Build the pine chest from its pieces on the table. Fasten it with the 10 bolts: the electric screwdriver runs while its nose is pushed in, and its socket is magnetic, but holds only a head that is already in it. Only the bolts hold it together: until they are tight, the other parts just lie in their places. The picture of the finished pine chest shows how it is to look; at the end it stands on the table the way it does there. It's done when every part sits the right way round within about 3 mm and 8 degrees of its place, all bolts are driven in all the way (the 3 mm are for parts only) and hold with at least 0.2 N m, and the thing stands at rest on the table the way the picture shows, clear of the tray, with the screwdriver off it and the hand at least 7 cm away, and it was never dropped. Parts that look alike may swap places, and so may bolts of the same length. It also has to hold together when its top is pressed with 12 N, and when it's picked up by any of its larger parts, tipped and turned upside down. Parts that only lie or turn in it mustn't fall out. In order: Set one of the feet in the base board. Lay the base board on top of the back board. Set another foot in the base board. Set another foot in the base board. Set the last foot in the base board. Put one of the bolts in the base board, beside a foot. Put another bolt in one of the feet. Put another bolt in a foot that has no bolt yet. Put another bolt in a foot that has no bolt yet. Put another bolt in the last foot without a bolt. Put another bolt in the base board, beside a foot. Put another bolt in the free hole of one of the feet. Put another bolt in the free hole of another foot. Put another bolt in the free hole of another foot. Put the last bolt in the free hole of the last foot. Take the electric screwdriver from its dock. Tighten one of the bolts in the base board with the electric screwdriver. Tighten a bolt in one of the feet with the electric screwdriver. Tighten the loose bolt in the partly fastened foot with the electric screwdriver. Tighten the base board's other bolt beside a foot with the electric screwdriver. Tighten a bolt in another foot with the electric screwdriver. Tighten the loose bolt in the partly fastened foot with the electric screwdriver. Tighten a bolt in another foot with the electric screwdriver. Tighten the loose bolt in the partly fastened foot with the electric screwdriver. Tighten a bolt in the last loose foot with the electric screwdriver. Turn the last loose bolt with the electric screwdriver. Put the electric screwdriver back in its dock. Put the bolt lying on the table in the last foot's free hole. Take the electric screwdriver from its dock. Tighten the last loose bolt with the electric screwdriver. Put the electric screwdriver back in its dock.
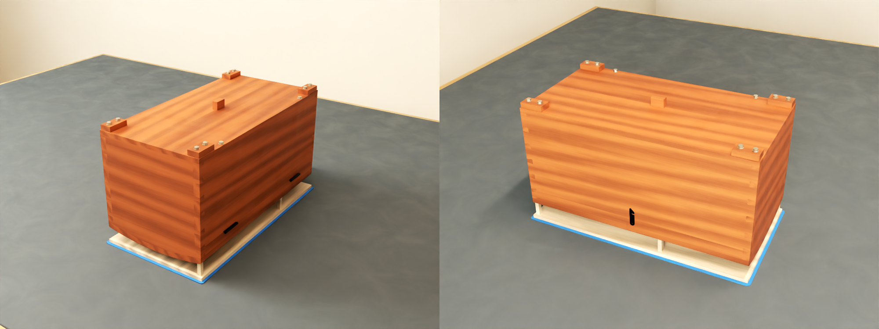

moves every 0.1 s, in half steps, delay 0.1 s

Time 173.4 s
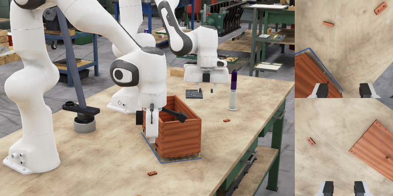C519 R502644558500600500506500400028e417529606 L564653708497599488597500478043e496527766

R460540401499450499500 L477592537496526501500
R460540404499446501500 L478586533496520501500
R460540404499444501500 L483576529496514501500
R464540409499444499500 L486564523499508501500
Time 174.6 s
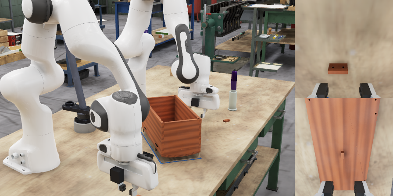C519 R486663517500600500578500438028e430538588 L558682720492598484590500457043e513535750

hold
hold
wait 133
R500506500500500500492 L499502501499500501500
R499514499 L500504506494500502500
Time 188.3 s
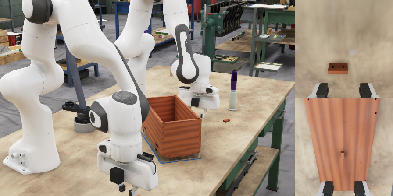C519 R486663517500600500578500437028e430538588 L558682720492598484590500457043e513535750

R497530497 L498510513487500506500
R493546495 L498514518481500509500
R492562497 L496520517481500509500
R492570497 L498522513485498508500
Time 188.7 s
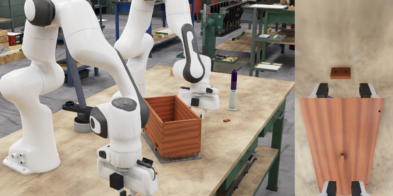C519 R485671516500600500578500437020e434542584 L557685722488596474590500457043e518537752

R493568495 L498522507491498505500
R492558497 L500518503
R496544498 L501514501
R499532499 L501508501
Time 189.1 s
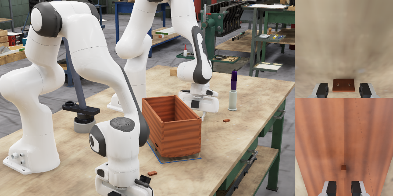C519 R483684516500600500578500437020e439549578 L557689723486594469591500458043e522539752

R500520500
R500512500
R500508500 L500500500500500500460
L500500500500500500460
